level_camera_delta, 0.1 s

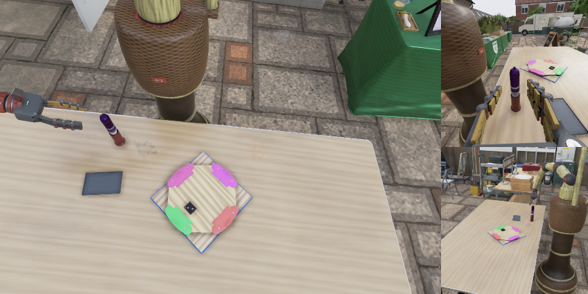R -477 760 487, 93 36 3, 3 -1 -100, 62. Base. Camera 959, 7 89 45, 100 -8 0

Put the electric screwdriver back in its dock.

done
